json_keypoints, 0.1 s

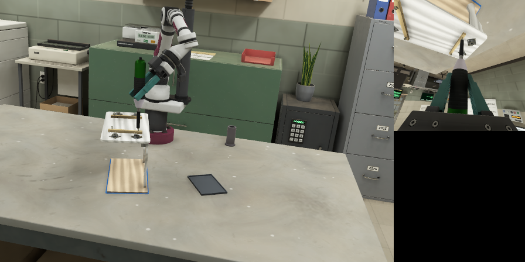R 497 61 324, 46 -54 -71, 76 65 0, 36. Camera 1778 473 669, -94 -15 -32, -19 98 9
{"arm": {"points": [441.7, 126.5, 408.2, 475.3, 43.5, 323.6, 517.8, 79.5, 323.6]}}

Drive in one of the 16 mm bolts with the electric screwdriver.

{"arm": {"points": [440.8, 126.9, 406.3, 488.0, 55.5, 321.6, 503.3, 68.4, 321.6]}}
